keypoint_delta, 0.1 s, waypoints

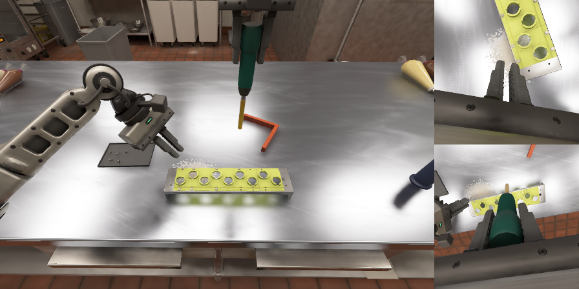R 57 133 363, -1 100 2, 100 1 0, 34. L -102 346 326, 52 86 -2, -50 28 -82, 9. Base. Head 0 45. Camera 441, 0 71 71, 100 0 0

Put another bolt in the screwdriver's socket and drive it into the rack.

R499499502512501496493500495 L453492533450520502469519498 B501500500 E499496
